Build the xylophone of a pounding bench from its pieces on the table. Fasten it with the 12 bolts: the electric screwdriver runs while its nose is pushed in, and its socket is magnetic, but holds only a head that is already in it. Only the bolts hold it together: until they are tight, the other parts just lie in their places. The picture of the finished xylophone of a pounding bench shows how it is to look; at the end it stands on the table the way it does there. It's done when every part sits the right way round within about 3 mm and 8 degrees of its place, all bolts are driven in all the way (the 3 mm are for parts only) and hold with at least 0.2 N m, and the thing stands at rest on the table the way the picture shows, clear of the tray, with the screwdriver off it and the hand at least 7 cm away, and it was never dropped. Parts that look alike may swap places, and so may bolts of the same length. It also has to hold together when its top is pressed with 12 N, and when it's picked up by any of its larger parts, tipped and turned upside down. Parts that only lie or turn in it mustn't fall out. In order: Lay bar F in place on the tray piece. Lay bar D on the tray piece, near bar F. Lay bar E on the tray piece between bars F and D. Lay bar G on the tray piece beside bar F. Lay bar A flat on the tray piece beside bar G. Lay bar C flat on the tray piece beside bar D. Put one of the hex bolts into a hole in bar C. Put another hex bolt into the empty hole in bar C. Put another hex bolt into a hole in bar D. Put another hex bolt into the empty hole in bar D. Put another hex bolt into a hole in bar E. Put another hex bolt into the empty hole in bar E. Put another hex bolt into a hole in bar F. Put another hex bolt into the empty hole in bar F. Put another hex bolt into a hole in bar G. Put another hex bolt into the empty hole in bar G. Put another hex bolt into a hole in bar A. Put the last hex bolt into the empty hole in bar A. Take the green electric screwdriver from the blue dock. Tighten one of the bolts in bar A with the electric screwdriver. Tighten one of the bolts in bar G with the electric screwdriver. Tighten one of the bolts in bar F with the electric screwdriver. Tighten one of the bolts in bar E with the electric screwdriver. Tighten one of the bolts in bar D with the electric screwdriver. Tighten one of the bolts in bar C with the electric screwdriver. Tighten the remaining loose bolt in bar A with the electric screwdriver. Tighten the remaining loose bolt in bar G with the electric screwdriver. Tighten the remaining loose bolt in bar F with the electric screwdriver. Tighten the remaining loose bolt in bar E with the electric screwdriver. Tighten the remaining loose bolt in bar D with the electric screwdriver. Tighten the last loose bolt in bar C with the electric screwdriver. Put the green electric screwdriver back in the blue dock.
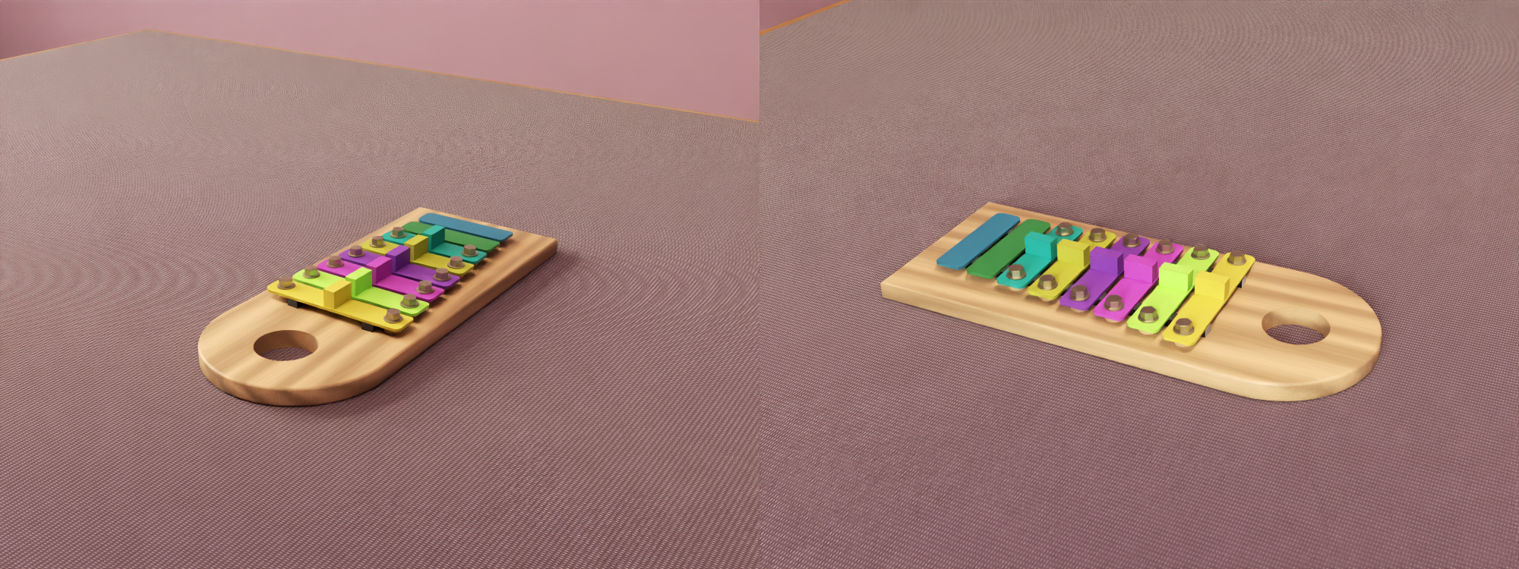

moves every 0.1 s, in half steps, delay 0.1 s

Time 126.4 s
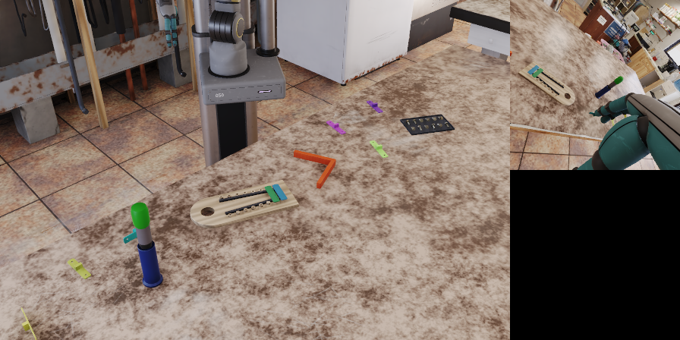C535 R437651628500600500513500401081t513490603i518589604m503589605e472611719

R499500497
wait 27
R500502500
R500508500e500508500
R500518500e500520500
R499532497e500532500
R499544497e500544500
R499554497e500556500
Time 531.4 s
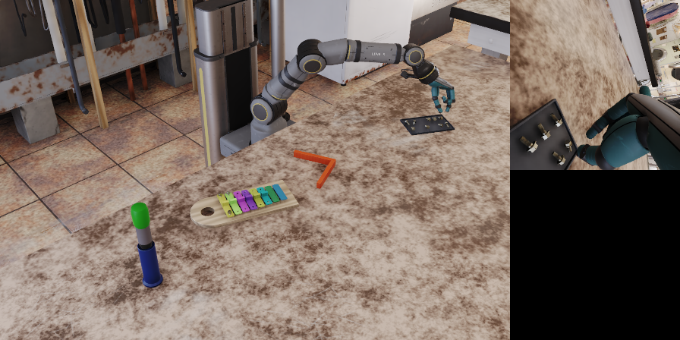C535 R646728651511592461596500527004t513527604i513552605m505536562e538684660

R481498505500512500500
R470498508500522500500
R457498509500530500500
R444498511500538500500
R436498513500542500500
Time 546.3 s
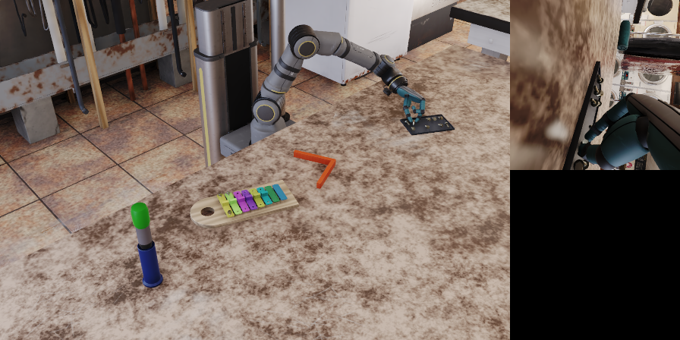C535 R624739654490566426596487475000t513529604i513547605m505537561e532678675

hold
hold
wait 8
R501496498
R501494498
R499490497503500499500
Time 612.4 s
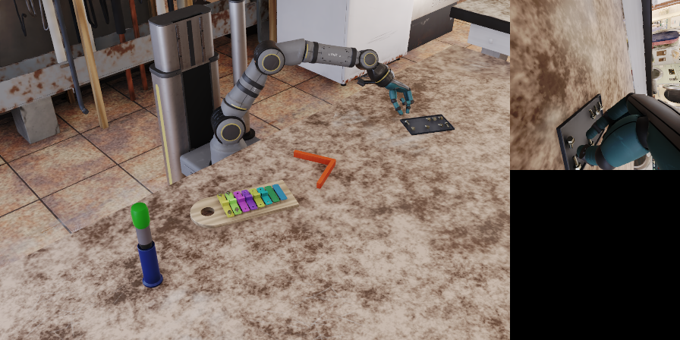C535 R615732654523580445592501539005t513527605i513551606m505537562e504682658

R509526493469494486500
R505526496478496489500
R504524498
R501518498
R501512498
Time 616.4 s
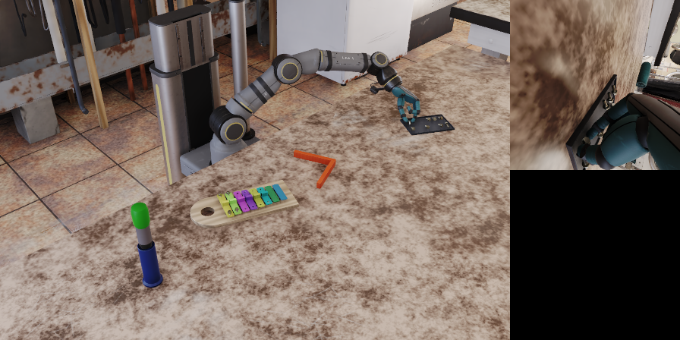C535 R620739654498567425599509505004t513527605i513551605m505537562e518698669

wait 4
Ri500500501
Ri500500501
hold
Ri500501500
Ri500501499
hold
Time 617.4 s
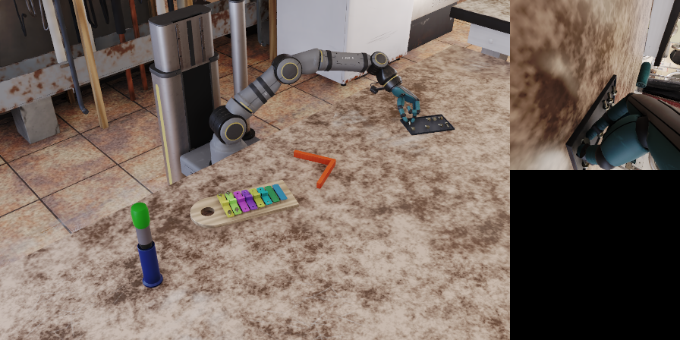C535 R620739654498567425599509505004t513527605i513551606m505537562e518698669

hold
R501502498501500494500i500501500
R501500498501500482500
R501500498501500471500
R499500497502500462500
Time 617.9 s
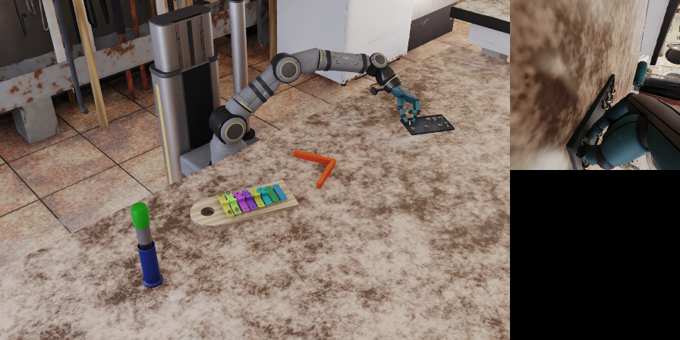C535 R620739654501567426600504505004t513527605i513551605m505537562e518697670

R498500496502500466500i500502501
Ri500501500
Rt501499500
Ri500499500
R499500497501500498500
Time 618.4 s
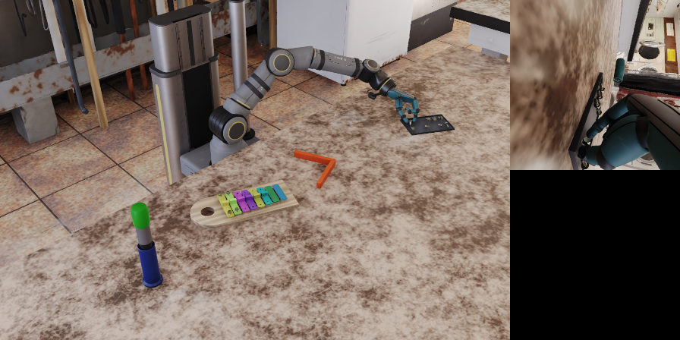C535 R620739654512566426599487505004t511527604i513552605m505537562e512693673

Rt502500500i499500500
Rt501504500i500495500
hold
Rt501504500i500495500
Rt501501499i500498499
Rm500500499
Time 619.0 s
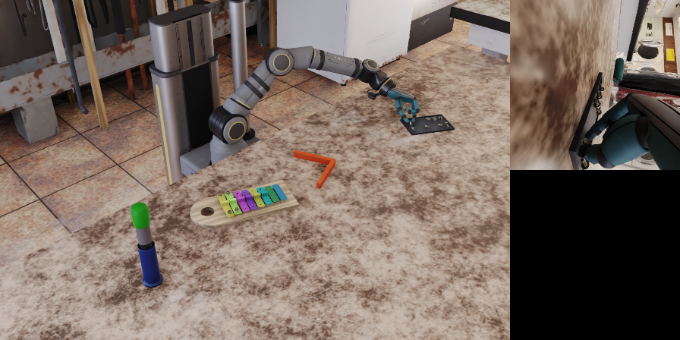C535 R620739654513566426599486505001t511529605i513548606m505537562e512693673

hold
Rt502501500
Rm500500499
hold
hold
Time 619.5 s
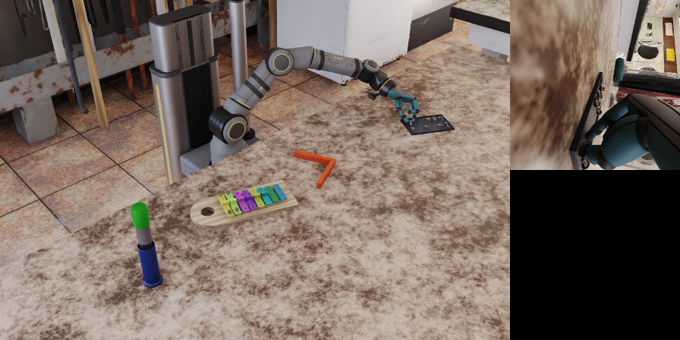C535 R620739653513566426599486505001t511529604i513548605m505537561e512693673

hold
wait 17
Rt501501500
Rt501500500
Rt500499500i500501500
Rt500498500i500502500
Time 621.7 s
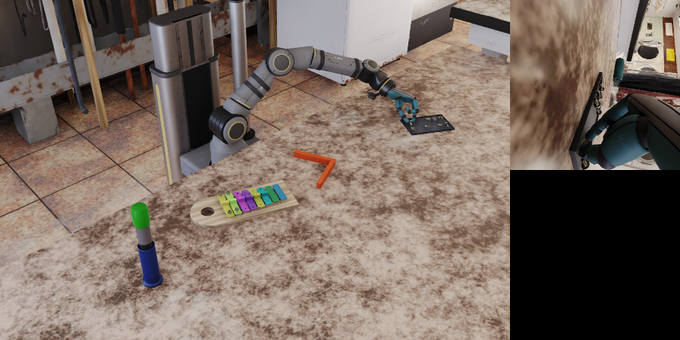C535 R620739654513566426599486505001t511529604i513548605m505537561e512693673

hold
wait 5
Rt501499500
R501498498499500509500
R501498498499500525500
R502498497499500529500
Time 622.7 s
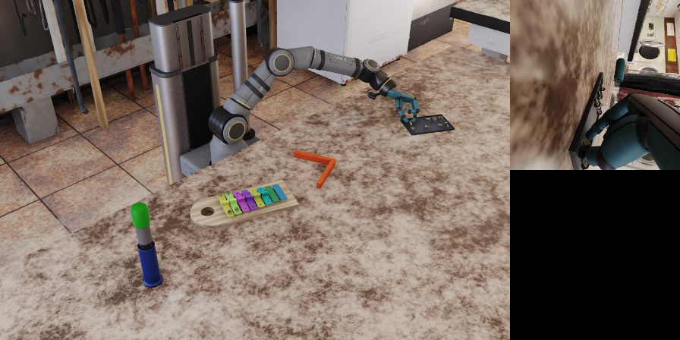C535 R620739653511566426599489505003t512527604i513550605m505537561e512693673

Ri499501500m500500501
hold
hold
Ri500501500m500500501
hold
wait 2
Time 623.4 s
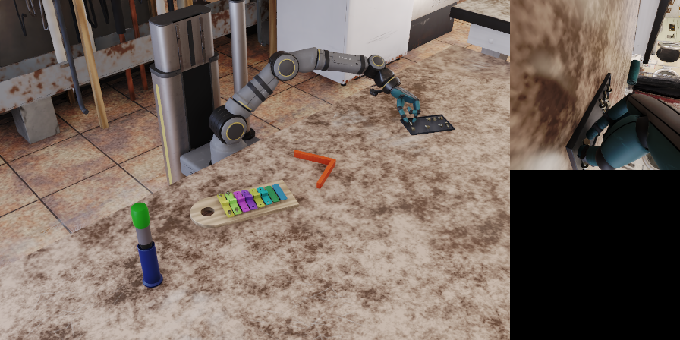C535 R620739653503567426600500505004t512527604i513551605m505537562e516696670

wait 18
R498500496502500489500
R498500496501500475500
R498500496502500473500e471484525
R497498498502498480500
hold
Rt502500501
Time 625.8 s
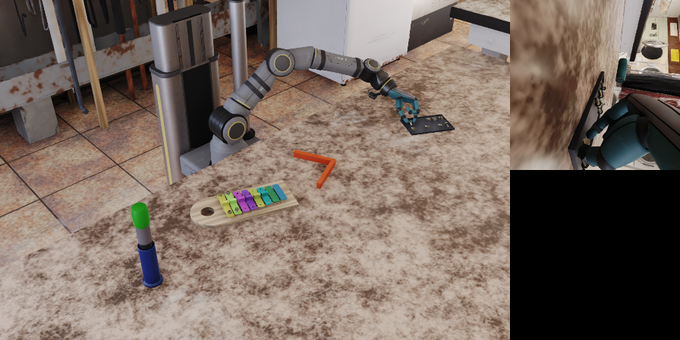C535 R620739653512567426599488505004t511527604i513551605m505537562e512693673

hold
hold
Rt501505500i500496500
hold
Rt501505500i500496500
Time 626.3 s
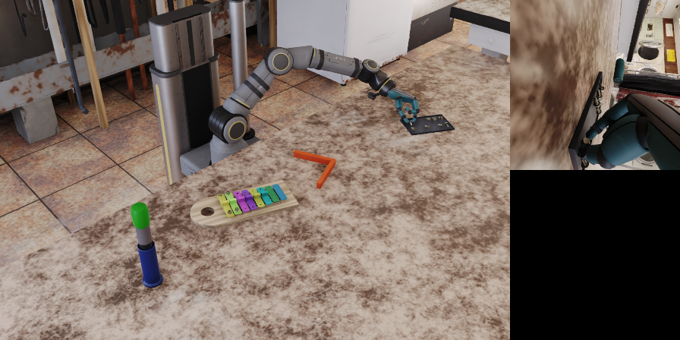C535 R620739653513567427599487505000t512530605i513549605m505537562e512693674

Rt501501500i500499500
Rt501501499i500498499m500500499
hold
Rm500500498
Ri500499500
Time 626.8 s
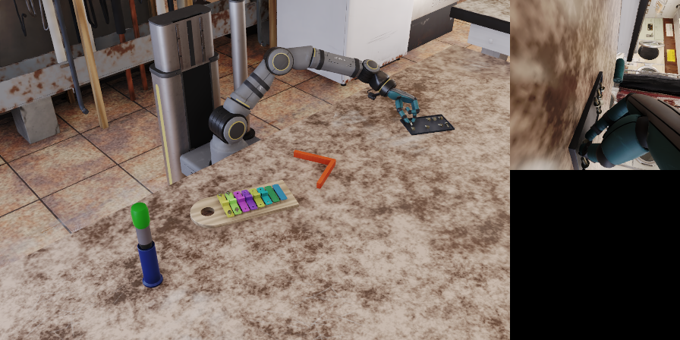C535 R620739653513567426599487505000t512530604i513548605m505537561e512693674

hold
hold
hold
hold
hold
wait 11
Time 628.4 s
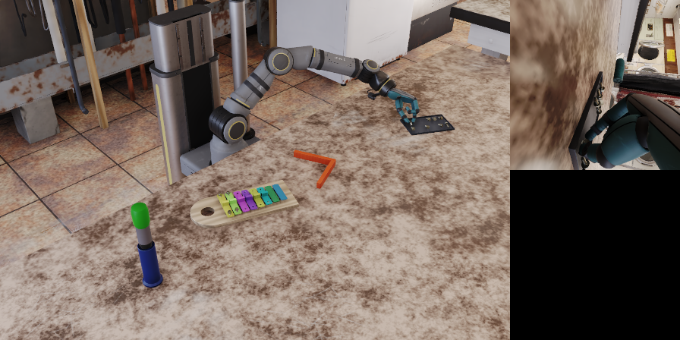C535 R620739653513567426599487505000t512530604i513549606m505537560e512693674

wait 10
R499496497
R499494497503500502500
R500490496515498506500
R501488494524496510500
R500486493536496514500
R500486493539496516500
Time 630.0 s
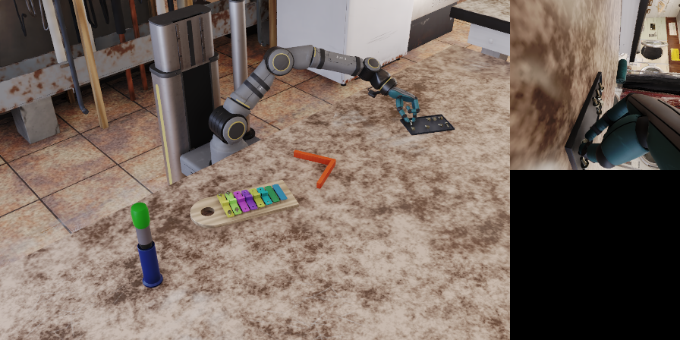C535 R620738653511573432599490505000t512530604i513549606m505537560e512691669

R502486492544496517500
R502486492545496515500
R502488492547496512500
R500488493549498508500
R500492493548498505500
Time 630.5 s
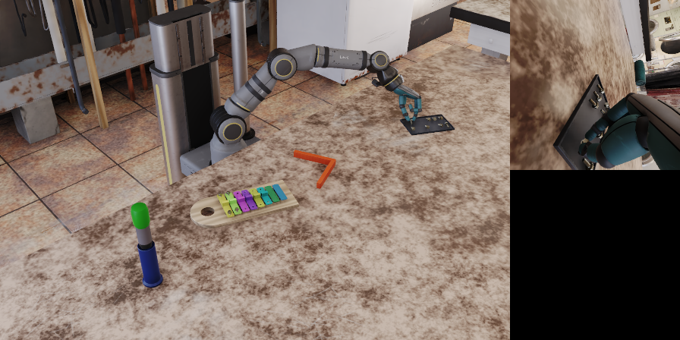C535 R621736652504589454600498506000t512530604i513549606m505537560e514690660

R498492492549500504500
R501494491548500501500
R501494491548500501500
R500496493544500501500
R500496493537500501500
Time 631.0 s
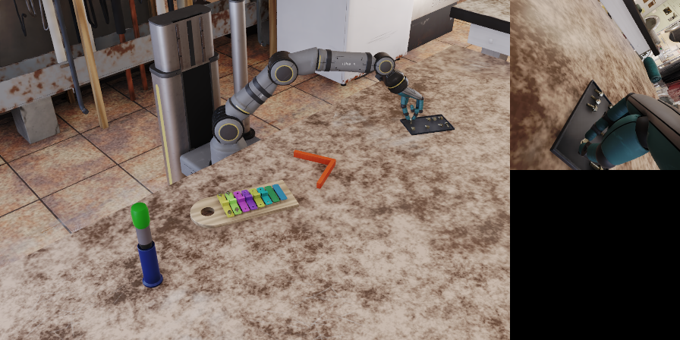C535 R621735652502599490600499506000t512530604i513549606m505537560e515689649

R500500493525500501500
R500504493
R499506495
R499506495
R499504497502500501500
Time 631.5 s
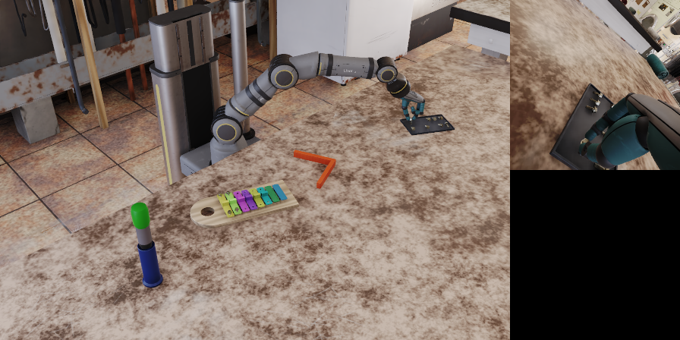C535 R621736652501600504600498506000t512530604i513549606m505537560e515689646

R499504497
hold
hold
hold
hold
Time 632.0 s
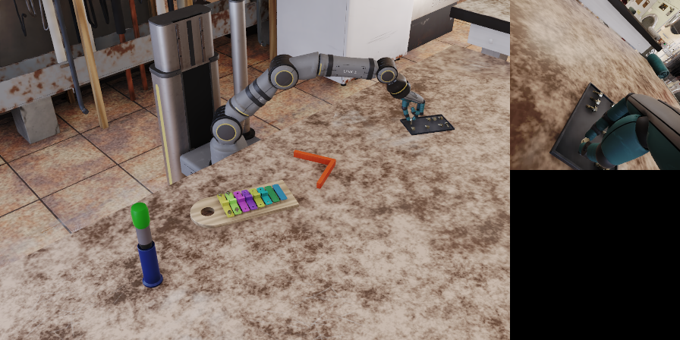C535 R621736652501600504600499506000t513530604i513549606m505537560e516689646

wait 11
R498502499
R498500499
R499494497
R498488496
R494480487500502500500
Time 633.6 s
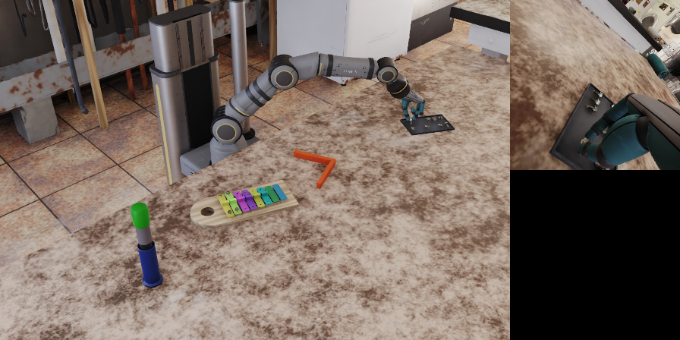C535 R621735651501600504600499506000t513530604i513549606m505537560e516690646

R487472478500504500500
R480472463500508500500
R474472450500510500500
R466478436500512500500
R463482426500514500500
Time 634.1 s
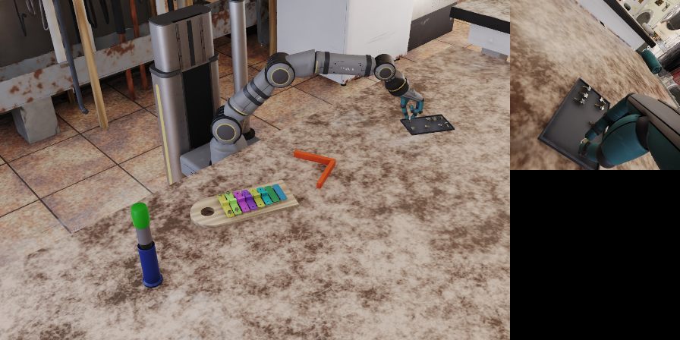C535 R617730644501600504600499501000t513530604i513549606m505537560e512686644

R458486419500516500500
R459488417500516500500
R457488416500516500500
R455488415500516500500
R455488415500516500500
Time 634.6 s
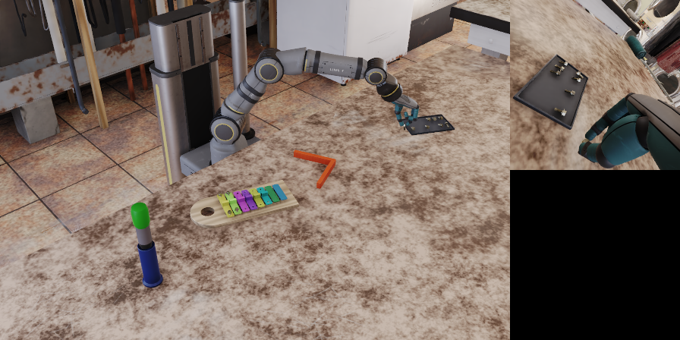C535 R608728628502600504599498490000t513530604i513549606m505537560e504681641

R455488415500518500500
R455488415500518500500
R456488413499518502500
R456488413499516502500
R456488413499516502500
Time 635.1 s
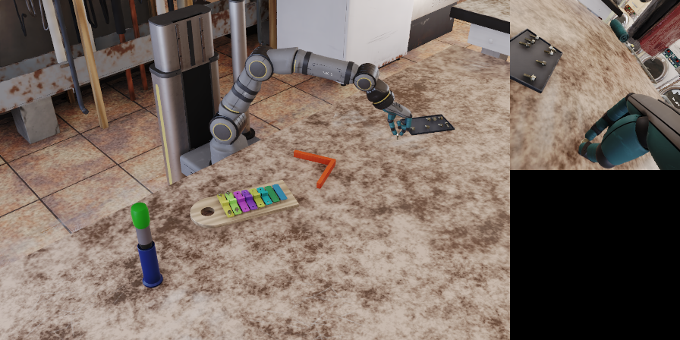C535 R600726612502600504598498479000t513530604i513549606m505537560e499679639

R453488416500516500500
R450490419500518500500
R445492425500518500500
R439494431500518500500
R431496436500518500500
